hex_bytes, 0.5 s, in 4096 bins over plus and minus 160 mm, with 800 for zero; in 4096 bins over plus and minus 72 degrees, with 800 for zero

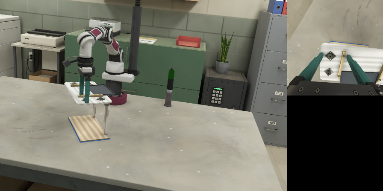R -220 464 1300, 0 100 0, -42 -1 91, 80. Camera 669, 3 32 95, 100 -9 0

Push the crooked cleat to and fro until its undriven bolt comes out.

5BA7F7801800800800000
